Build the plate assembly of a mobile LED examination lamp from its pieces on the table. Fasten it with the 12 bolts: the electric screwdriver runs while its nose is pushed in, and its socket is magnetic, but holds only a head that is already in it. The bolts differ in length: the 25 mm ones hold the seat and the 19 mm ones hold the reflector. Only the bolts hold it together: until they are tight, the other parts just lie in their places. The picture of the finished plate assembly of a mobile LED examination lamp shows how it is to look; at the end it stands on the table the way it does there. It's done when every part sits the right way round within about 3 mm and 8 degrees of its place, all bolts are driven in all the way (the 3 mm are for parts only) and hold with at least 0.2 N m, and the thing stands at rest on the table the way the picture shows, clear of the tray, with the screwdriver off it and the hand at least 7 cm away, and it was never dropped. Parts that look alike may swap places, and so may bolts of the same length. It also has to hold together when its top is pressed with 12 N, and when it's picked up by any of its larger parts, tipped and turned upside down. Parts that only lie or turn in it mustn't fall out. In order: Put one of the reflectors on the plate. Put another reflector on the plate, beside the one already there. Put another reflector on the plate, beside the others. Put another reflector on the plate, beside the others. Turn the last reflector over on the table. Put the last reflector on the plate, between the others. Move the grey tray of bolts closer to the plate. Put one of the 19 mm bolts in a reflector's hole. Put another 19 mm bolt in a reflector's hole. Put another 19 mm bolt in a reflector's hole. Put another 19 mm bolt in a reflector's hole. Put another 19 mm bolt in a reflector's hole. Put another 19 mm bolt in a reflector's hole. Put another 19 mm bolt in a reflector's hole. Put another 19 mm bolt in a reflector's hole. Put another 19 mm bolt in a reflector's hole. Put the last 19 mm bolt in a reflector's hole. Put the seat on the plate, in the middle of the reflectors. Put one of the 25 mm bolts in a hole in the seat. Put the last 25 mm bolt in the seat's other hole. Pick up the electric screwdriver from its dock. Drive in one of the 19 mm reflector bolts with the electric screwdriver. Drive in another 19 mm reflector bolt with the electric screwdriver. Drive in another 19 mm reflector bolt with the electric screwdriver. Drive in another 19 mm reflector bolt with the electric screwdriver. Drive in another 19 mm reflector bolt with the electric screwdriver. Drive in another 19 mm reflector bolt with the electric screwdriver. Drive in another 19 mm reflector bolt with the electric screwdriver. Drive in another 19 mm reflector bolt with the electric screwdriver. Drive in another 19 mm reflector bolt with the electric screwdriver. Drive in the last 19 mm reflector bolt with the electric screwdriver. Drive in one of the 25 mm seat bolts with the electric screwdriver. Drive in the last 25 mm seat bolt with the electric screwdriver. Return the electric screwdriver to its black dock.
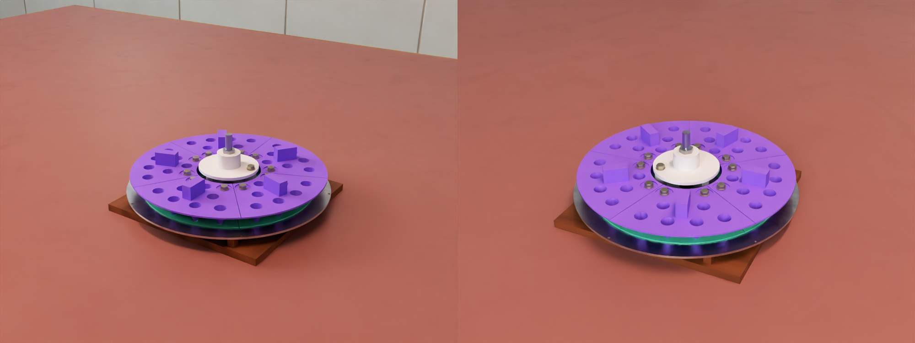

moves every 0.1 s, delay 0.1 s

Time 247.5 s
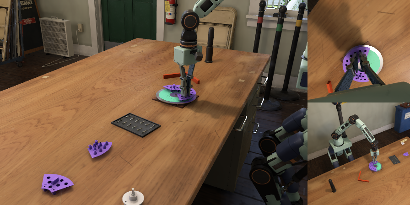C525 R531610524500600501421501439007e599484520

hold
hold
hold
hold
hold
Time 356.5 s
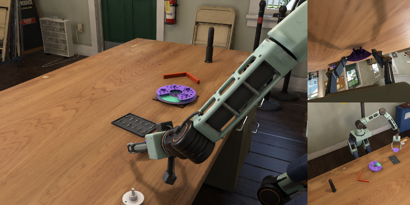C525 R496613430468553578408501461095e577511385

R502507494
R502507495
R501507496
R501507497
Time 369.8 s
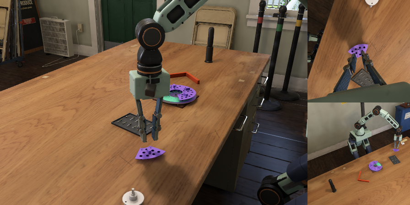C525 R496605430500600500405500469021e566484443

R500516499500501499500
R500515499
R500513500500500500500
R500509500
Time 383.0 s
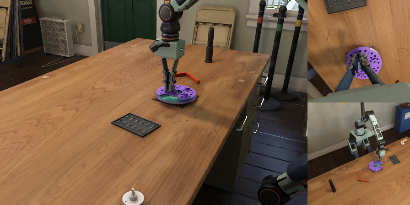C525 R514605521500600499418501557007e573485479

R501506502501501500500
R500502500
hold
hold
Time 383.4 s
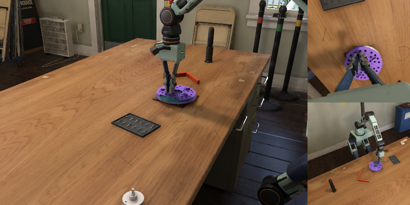C525 R515606522500600500418500557007e572485479

hold
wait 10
R500500500499500500500
hold
hold
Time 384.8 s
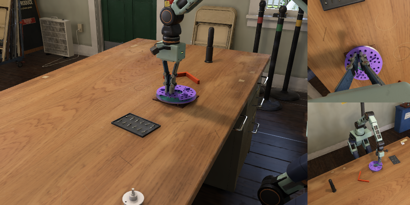C525 R515606522500600499418501557007e572485480

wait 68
R500501500
R501502500500499500500
R501504500
R501506500500499500500
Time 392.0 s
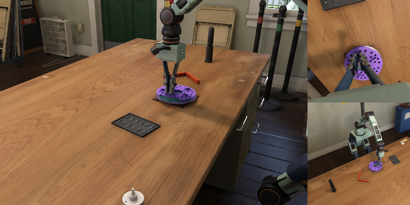C525 R515607522500600499418501557007e572486480

R501507501500499500500
R502507502
R502505502
R501503501
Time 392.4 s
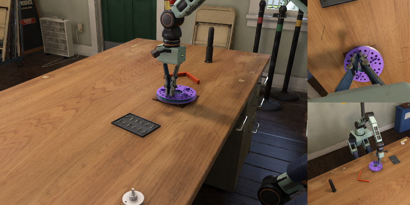C525 R516610522500600499417501556007e572487481

R501501501
hold
hold
R500501501
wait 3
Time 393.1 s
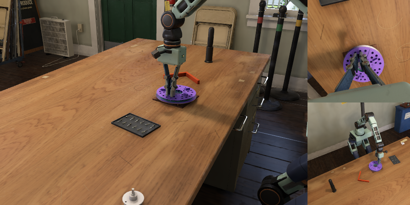C525 R516610523500600499417501556007e572487481

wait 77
R500501500500500500508
hold
hold
R500500500
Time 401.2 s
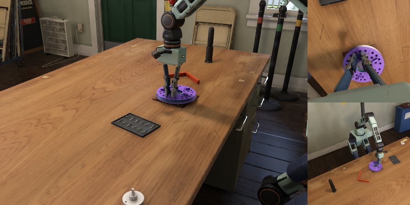C525 R516610523500600499417501556014e572487481

hold
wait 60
R500497500
R500493499
R500488498500498500500
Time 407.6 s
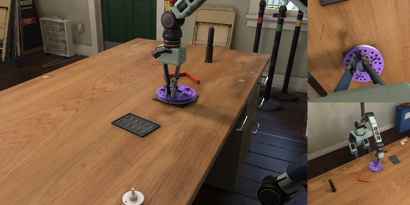C525 R516609523500600499417501556015e572486481

R498486495500496500500
R494486490500492500500
R490487485500486500514
R486492479500481499500
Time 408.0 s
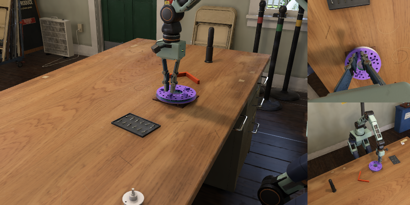C525 R513603519500600499410500545016e574483479

R483498475500478499533
R482501474500476500500
R483501474500476501528
R483501474500477500500
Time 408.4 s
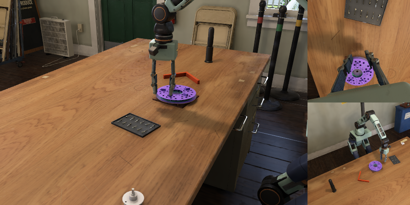C525 R506602508501600500401501511059e572484476

R482502474500478500534
R482502476500478500500
R482500477500477501528
R481501476500477501500
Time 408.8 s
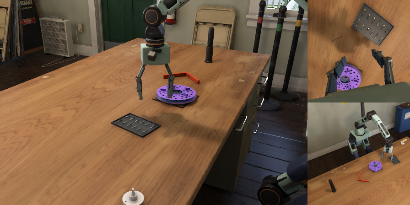C525 R498603497501600500403501476104e569486473

R481502474500476500500
R480502472500474500500
R479502470500473500500
R480502472500476500500
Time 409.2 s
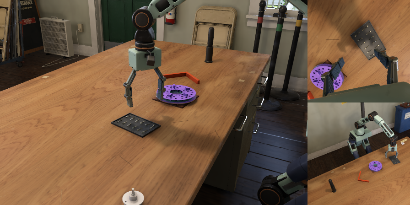C525 R489604485501600501419501441110e564491470

R482501476500479500500
R487500483500484501500
R492500489499490501500
R497500494499495500500
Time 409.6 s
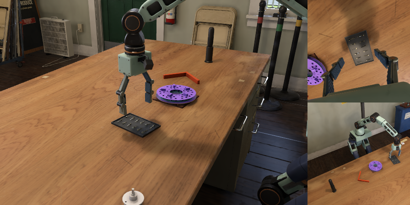C525 R483604477501600501436501423110e561494468

R499500499
hold
hold
R500500500
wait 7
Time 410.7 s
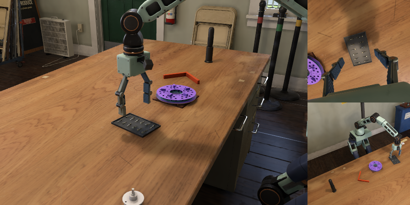C525 R483604476501600500437501422110e561494468

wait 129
R500502500
R501505500
R501509499e500503503
R500513499
R500517500
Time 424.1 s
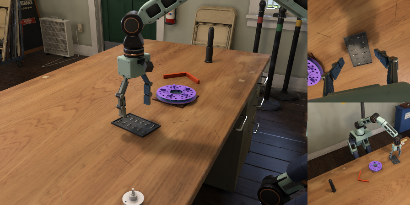C525 R483607476501600500437501422110e560496469

R500519500500500501500
R501518499
R501515499
R501512499
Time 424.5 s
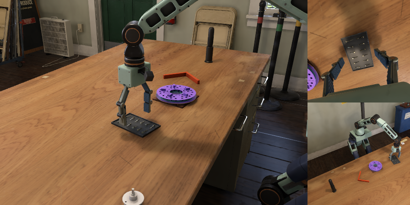C525 R484615476500600500437500422110e558499469

R500509500
R500506500
R500504500
hold
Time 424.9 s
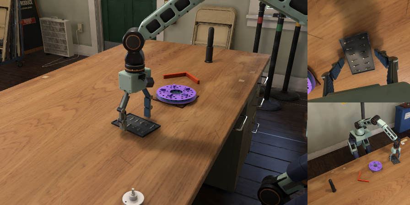C525 R484618476500600500437500422110e558501469

R500501500
hold
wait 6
R500500500500500500476
hold
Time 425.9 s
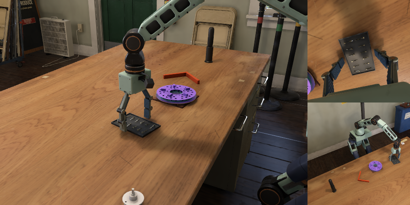C525 R484618476500600500437500422110e557501469

hold
hold
hold
hold
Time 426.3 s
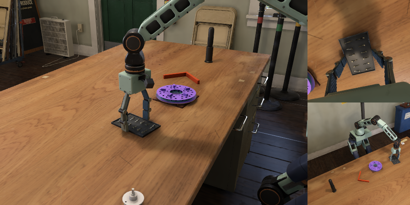C525 R484618476500600500437500422096e557501469

hold
hold
hold
hold
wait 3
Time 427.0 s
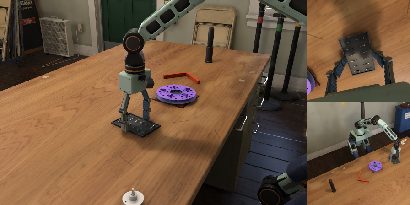C525 R484618476500600500437500422095e557501469

hold
hold
hold
hold
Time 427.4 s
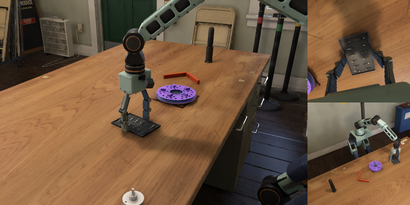C525 R484618476500600500437500422095e557501469

hold
hold
hold
hold
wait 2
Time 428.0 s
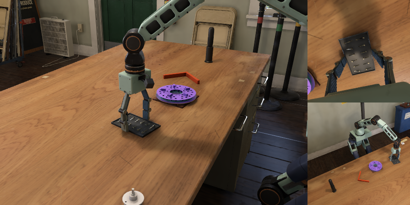C525 R484618476500600500437500422095e557501469

R500499500
R501495500
R502490500500499500500
R504483500500498500500
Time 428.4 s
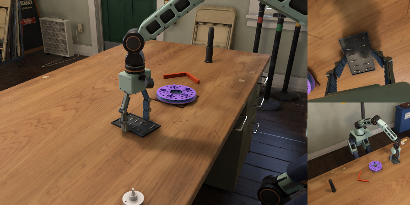C525 R484618476501600500438501422095e558500469

R506477502500498500500
R509473503500497500500
R512474504500495500500
R514477505500495501500
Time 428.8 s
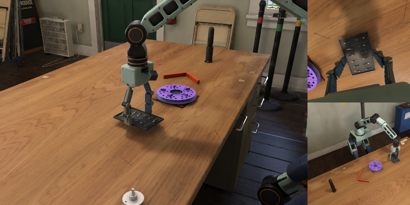C525 R487609477500600500441501419095e563492470

R517482505500494500500
R520485507500493500500
R522488507500493500500
R522492507500493500500
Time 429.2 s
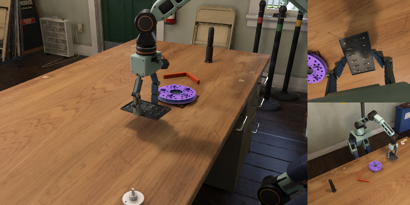C525 R496603480499600500450500413095e570484472

R522497506500492499500
R522502507500493499500
R521506507500493499500
R520509506500494499500
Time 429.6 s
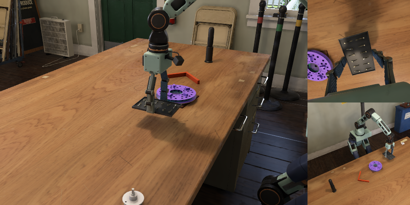C525 R505604482500600500459500409095e575480474

R518513505500495500500
R515516505500495500500
R513517504500496500500
R509515502500497500500
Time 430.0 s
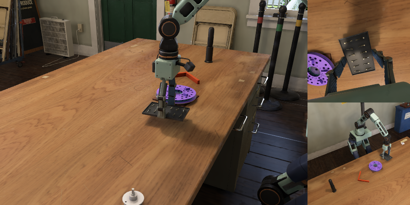C525 R512611484500600500467500405095e575481477

R507512502500498500500
R504509502
R502505501500499500500
R501501500
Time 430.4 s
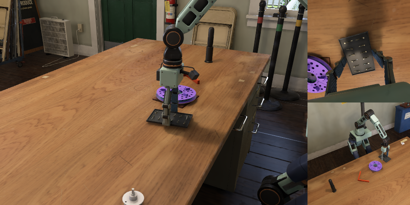C525 R514618485500600500470500405095e574483478

hold
hold
hold
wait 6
R500497500500500500514
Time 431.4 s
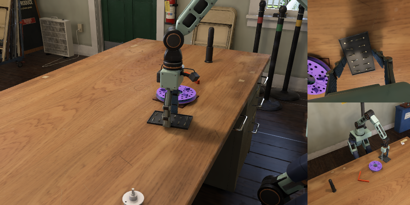C525 R514618485500600500470500405095e574483478

R500500500
hold
hold
hold
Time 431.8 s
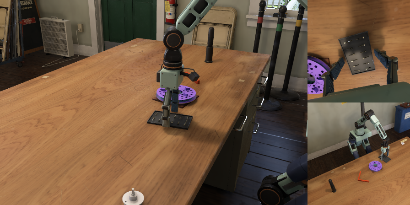C525 R514618485500600500470500404110e573483478

hold
hold
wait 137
R500498500
R500495500
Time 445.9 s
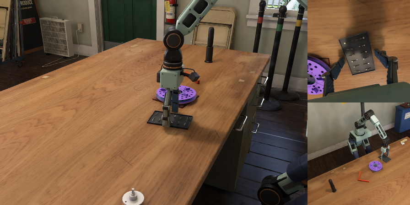C525 R514618485500600500470500404110e574483478

R500492500
R500489500501499499500
R500486499502497498500
R499486498502493496500
